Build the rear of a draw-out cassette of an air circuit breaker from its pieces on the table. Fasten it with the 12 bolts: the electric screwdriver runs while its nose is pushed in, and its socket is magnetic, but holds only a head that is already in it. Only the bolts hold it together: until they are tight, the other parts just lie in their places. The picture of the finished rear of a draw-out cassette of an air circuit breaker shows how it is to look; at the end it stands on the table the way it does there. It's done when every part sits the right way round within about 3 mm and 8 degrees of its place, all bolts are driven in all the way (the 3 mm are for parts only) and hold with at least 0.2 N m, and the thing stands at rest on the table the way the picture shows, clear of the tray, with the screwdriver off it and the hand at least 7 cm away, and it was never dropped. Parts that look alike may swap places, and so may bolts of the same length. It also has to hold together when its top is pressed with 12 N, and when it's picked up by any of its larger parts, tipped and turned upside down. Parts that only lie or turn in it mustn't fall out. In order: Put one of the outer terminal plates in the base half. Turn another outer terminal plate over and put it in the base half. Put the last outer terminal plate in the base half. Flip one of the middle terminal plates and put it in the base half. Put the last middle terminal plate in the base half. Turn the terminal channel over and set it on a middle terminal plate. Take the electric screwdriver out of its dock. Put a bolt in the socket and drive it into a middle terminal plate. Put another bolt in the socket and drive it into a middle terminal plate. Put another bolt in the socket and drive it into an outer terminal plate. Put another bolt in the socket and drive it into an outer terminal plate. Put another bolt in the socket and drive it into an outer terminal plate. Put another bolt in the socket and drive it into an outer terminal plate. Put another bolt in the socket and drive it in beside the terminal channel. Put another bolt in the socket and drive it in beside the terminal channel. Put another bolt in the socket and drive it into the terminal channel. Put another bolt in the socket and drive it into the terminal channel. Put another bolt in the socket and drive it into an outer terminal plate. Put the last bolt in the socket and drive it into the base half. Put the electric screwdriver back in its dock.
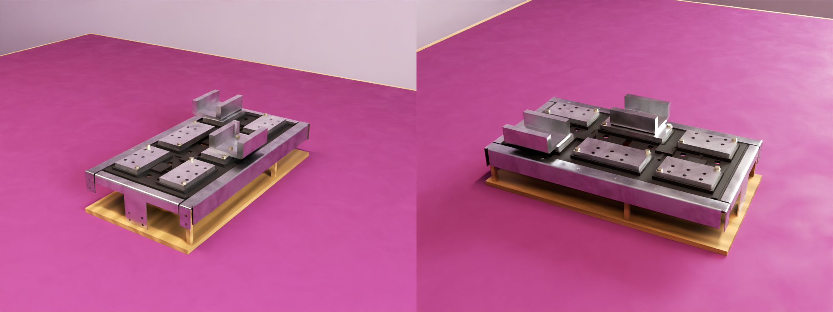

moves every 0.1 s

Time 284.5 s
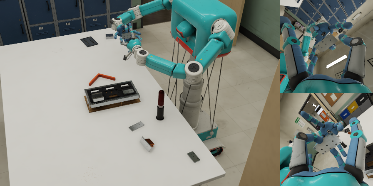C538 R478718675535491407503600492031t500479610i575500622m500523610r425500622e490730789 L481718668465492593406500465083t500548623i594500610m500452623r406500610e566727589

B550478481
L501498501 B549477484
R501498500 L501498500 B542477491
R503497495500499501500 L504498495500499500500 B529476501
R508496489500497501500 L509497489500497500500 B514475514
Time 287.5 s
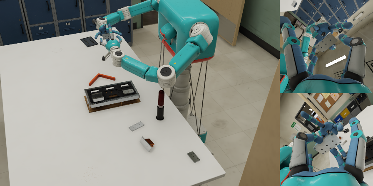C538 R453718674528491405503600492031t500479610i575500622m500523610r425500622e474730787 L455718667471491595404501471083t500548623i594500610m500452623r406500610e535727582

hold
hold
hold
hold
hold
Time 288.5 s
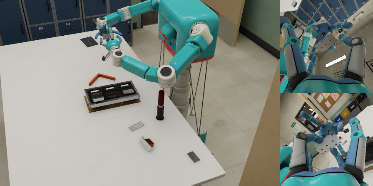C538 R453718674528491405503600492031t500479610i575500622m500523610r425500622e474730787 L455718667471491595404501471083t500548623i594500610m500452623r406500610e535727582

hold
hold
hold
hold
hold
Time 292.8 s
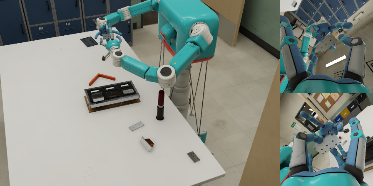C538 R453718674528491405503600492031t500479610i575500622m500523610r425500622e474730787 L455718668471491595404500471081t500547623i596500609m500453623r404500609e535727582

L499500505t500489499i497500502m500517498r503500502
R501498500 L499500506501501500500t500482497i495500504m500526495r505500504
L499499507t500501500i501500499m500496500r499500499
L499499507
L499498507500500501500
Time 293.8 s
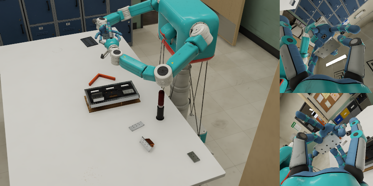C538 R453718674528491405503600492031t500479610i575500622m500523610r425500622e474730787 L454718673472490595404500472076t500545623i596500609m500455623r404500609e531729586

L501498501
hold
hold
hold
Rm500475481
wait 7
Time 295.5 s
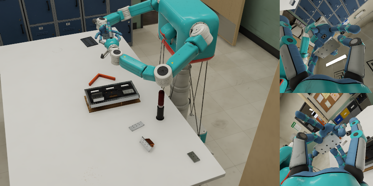C538 R453718674528491405503600492031t500479610i575500622m500523610r425500622e474730787 L454718674472490595404500472076t500545623i596500609m500455623r404500609e531728586

hold
hold
hold
hold
hold
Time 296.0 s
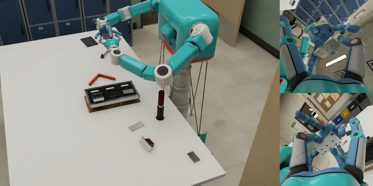C538 R453718674528491405503600492031t500479610i575500622m500523610r425500622e474730787 L454718674472490595404500472076t500545623i596500609m500455623r404500609e531728586

hold
hold
hold
hold
hold
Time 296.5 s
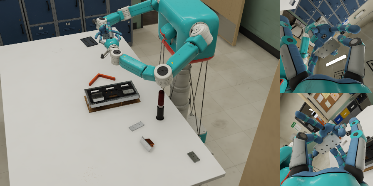C538 R453718674528491405503600492031t500479610i575500622m500523610r425500622e474730787 L454718674472490595404500472076t500545623i596500609m500455623r404500609e531728586

hold
hold
hold
hold
hold
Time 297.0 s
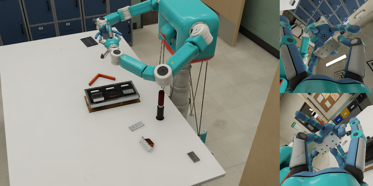C538 R453718674528491405503600492031t500479610i575500622m500523610r425500622e474730787 L454718674472490595404500472076t500545623i596500609m500455623r404500609e531728586

hold
hold
hold
hold
hold
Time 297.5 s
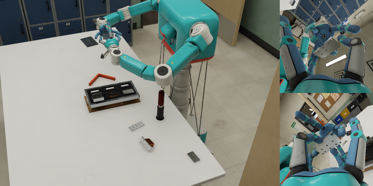C538 R453718674528491405503600492031t500479610i575500622m500523610r425500622e474730787 L454718674472490595404500472076t500545623i596500609m500455623r404500609e531728586

hold
hold
hold
hold
hold
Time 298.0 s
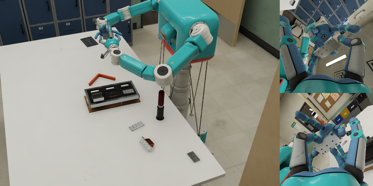C538 R453718674528491405503600492031t500479610i575500622m500523610r425500622e474730787 L454718674472490595404500472076t500545623i596500609m500455623r404500609e531728586

hold
hold
hold
hold
hold
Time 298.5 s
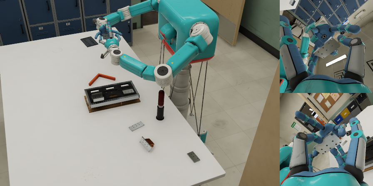C538 R453718674528491405503600492031t500479610i575500622m500523610r425500622e474730787 L454718674472490595404500472076t500545623i596500609m500455623r404500609e531728586

hold
hold
hold
hold
hold
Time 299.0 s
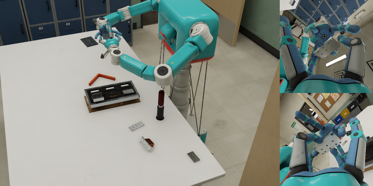C538 R453718674528491405503600492031t500479610i575500622m500523610r425500622e474730787 L454718674472490595404500472076t500545623i596500609m500455623r404500609e531728586

hold
hold
hold
hold
hold
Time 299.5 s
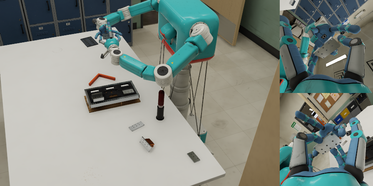C538 R453718674528491405503600492031t500479610i575500622m500523610r425500622e474730787 L454718674472490595404500472076t500545623i596500609m500455623r404500609e531728586

hold
hold
Lt500492500m500508500
Lt500488500m500512500
Lt500488500m500512500
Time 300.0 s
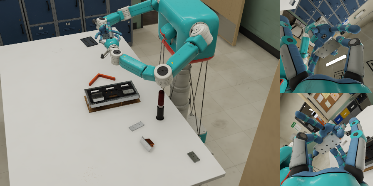C538 R453718674528491405503600492031t500479610i575500622m500523610r425500622e474730787 L453718674472490595404500472065t500539623i596500609m500461623r404500609e531728586

Lt500497500m500502500
Lt500494498i498500502m500509498r502500502
Lt500487496i495500504m500519495r505500504
Lt500482494m500524492
Li495500504r505500504
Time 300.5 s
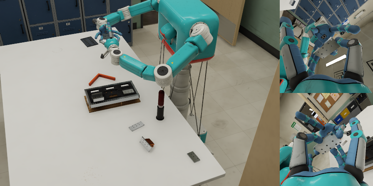C538 R453718674528491405503600492031t500479610i575500622m500523610r425500622e474730787 L453718674472490595404500472060t500537623i592500612m500464623r408500612e531728586

Lt500480494i495500504m500526491r505500504
Li495500504r505500504
Li494500504r506500504
Li494500504r506500504
Li494500504r506500504
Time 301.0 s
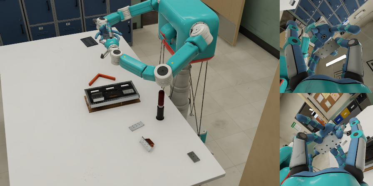C538 R453718674528491405503600492031t500479610i575500622m500523610r425500622e474730787 L453718674472490595404500472059t500537623i585500617m500464623r415500617e531728586

Li494500503r506500503
hold
Rm500476482
Rt500508495m500487493 Li496500502r504500502
Rt500499500m500499500
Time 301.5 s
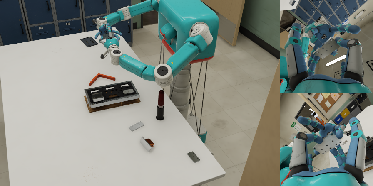C538 R453718674528491405503600492031t500479610i575500622m500523610r425500622e474730787 L453718674472490595404500472059t500537623i579500620m500464623r421500620e531728586

Rt500498500m500501500
Rt500497500m500503500
Rt500496500m500504500
Rt500496500m500504500
hold
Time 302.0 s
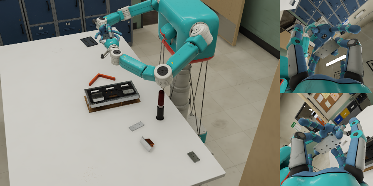C538 R453718674528491404503600492039t500475610i575500622m500527610r425500622e474730787 L454718674472490595404500472059t500537623i576500622m500464623r424500622e531728586

Rt500497500i508500496m500501500r492500496
Ri514500492r488500494
Ri514500492r487500492
Rt500499501i513500491r490500493
Ri509500493
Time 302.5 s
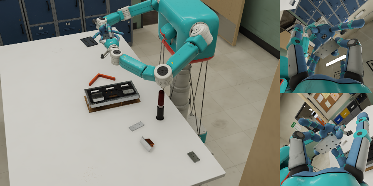C538 R453718674528491405503600492043t500472611i589500614m500529611r412500616e474730787 L454718674472490595404500472059t500537623i576500622m500464623r424500622e531728586

Ri506500495m500500501r495500496
Ri504500497
hold
Rr496500497
hold
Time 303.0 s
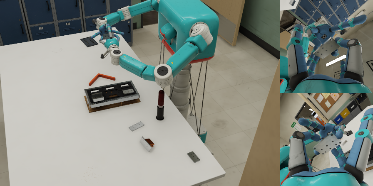C538 R453718674528491405503600492044t500471611i596500608m500529611r409500613e474730787 L454718674472490595404500472059t500537623i576500622m500464623r424500622e531728586

Rr497500497
Rr497500497
R501499502r497500497
R500499504
R499499507r496500497
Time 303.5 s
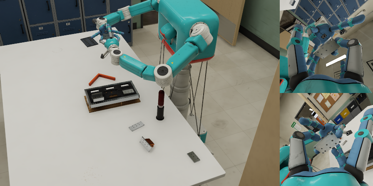C538 R453718675528491405503600492044t500471611i596500609m500529611r409500613e475730787 L454718674472490595404500472059t500537623i576500622m500464623r424500622e531728586

R498500510
R496501518
R493501526r497500497
R492501531r497500497
R493502531
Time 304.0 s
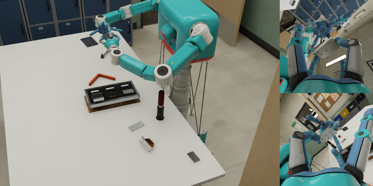C538 R449719687528491404503600492044t500471611i596500609m500529611r406500611e477731795 L454718674472490595404500472059t500537623i576500622m500464623r424500622e531728586

R495501524r498500498
R496499516
R498499508
R500498503r498500498
hold
Rr498500498
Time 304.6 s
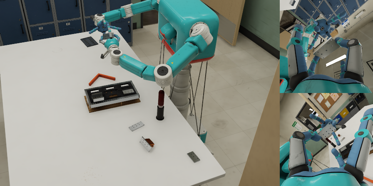C538 R448720693528491404503600492044t500471611i596500609m500529611r408500612e479731799 L454718674472490595404500472059t500537623i576500622m500464623r424500622e531729586

Rr498500498
hold
Rr498500498
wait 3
Rr496500497
R502499502502500501500 L502499500498500501500
R503500506505500502500 L503501499496500503500
R505503512511500503500r497500497 L504503498492500508500
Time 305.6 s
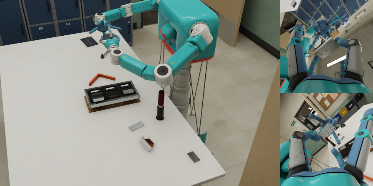C538 R448720694529495404501600495044t500471611i596500609m500529611r407500611e479729801 L454719673472492596404497472059t500537623i576500622m500464623r424500622e531728586

R507506520517500505500r497500497 L506506497487500512500
R508508526523500507500r497500497 L507509495483501516500
R510511530527500509500 L507512493479501519500
R510513532529500510500 L508513493478503521500
R510512534530500510500e506450518 L508512493477504521500
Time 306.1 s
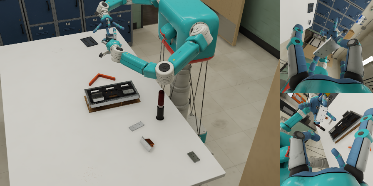C538 R452727708526540412488592538044t500471611i596500609m500529611r407500611e481708814 L457726670473515595411459481059t500537623i576500622m500464623r424500622e532720581

R510511533531499509500 L508512493477506520500
R510511533531499509500 L509511493478508520500
R511512532530500509500 L509513494478509520500
R511513532530500509500 L509513494478510519500
R512513533530500510500 L508512494478512518500
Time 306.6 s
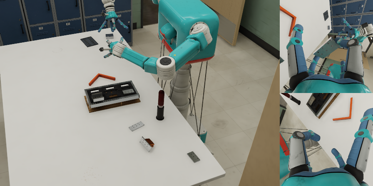C538 R458736727516584449476554581044t500471611i596500609m500529611r407500611e483689818 L461734666476544587433428518059t500537623i576500622m500464623r424500622e533710577

R511512533530500510500 L507512494478514518500
R510510529528500509500 L507512494479515517500
R509509524525500507500 L508512494479516516500
R507507518519500506500 L508512494479517515500
R505505511512500504500 L508512494479519513500
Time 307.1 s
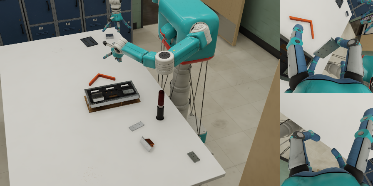C538 R462743743501600494472506596044t500471611i596500609m500529611r407500611e482683815 L465743662481569570469428562059t500537623i576500622m500464623r424500622e531703578

R503503506507500502500 L508512495480520512500
L507512495481521512500
L507513494481522510500
L508513495481522509500
L508513495481523508500
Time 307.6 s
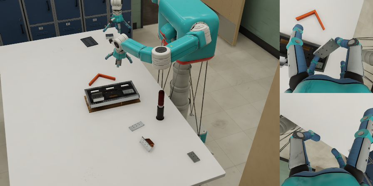C538 R462744744499600500472500596044t500471611i596500609m500529611r407500611e481683814 L469751659488587547514455588059t500537623i576500622m500464623r424500622e526699582

L507513494482524506500e489489512
L507512494483525505500
L508513495483526503500
L508513494483526502500
L507512494483526501500
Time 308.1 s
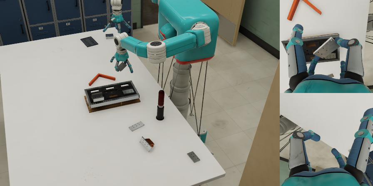C538 R462744744500600500471500596044t500471611i596500609m500529611r407500611e481683814 L473760655496598520559486580059t500537623i576500622m500464623r424500622e520695589

L508512494484526499500
L508513495485526497500
L507515496486525496500
L506517496487523496500
L506519496490519496500
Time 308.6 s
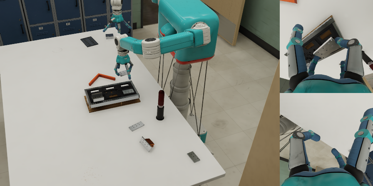C538 R462744744500600500471500596044t500471611i596500609m500529611r407500611e481683814 L477769651504600492589500545059t500537623i576500622m500464623r424500622e514695598

L505521498493513497500
L504519499496507498500
L503514500
L502508500500501500500
hold
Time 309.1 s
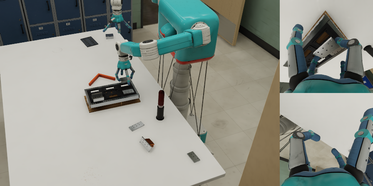C538 R462744744500600500471500596044t500471611i596500609m500529611r407500611e481683814 L478779650506599484594500533059t500537623i576500622m500464623r424500622e513700602

hold
hold
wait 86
L500499500
L500500500499500500500
L500503501498500499500
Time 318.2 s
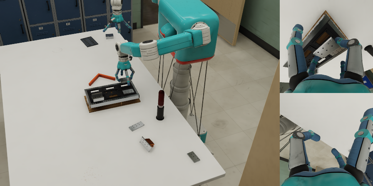C538 R462744744500600500471500596044t500471611i596500609m500529611r407500611e481683814 L478780650506598484595500533059t500537623i576500622m500464623r424500622e513700602

L499506502497500498500
L499509501
L499510500498500499500
L500511501498501499500
L500510501
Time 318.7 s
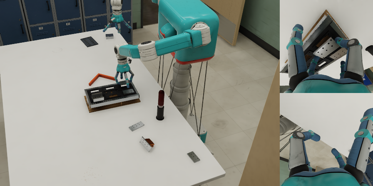C538 R462744744500600500471500596044t500471611i596500609m500529611r407500611e481683814 L477786650509598480595498532059t500537623i576500622m500464623r424500622e511704607

L500508501
L500505500
L500503500
L501502500
L501501500
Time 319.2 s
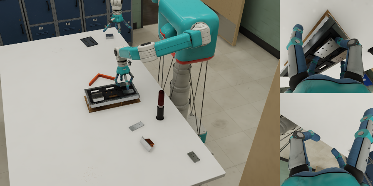C538 R462744744500600500471500596044t500471611i596500609m500529611r407500611e481683814 L477789650508598480595499532059t500537623i576500622m500464623r424500622e511707608

hold
L501499501
hold
L501498500
hold
hold
hold
hold
hold
Lm500526490
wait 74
L501497500
hold
hold
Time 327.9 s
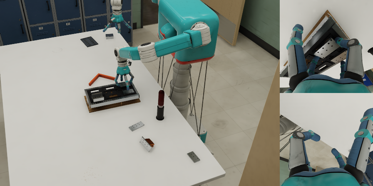C538 R462744744500600500471500596044t500471611i596500609m500529611r407500611e481683814 L477790650508598480595499532059t500537623i576500622m500464623r424500622e511707608

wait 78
Lt500487497m500518495
Lt500497499m500504499
Lt500501500m500499500
Lt500502500m500498500
Lt500503500m500497500
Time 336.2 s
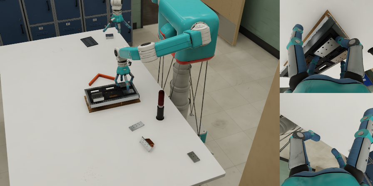C538 R462744744500600500471500596044t500471611i596500609m500529611r407500611e481683814 L477789650508598480595499532064t500539623i576500622m500462623r424500622e511707608

Lt500504500m500497500
Lt500503500i509500496m500497500r491500496
Li512500493m500497500r488500493
Li512500493r488500493
hold
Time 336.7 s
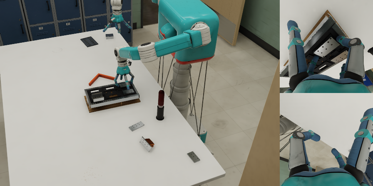C538 R462744744500600500471500596044t500471611i596500609m500529611r407500611e481683814 L477789650508598480595499532071t500542623i586500617m500458623r414500617e511707608

Li511500491r489500491
Li508500493r492500493
hold
hold
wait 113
L501495501
